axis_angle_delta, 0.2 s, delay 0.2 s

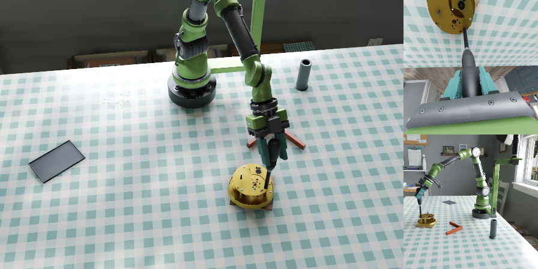R 484 169 976, 56 16 -81, -28 96 0, 39. Camera 1229 -98 1974, -64 7 -76, 11 99 0

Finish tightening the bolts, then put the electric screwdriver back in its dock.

position: 0.0 0.0 -0.4; rotation: 0.48 0.81 -0.32 0.3; gripper: 2.9
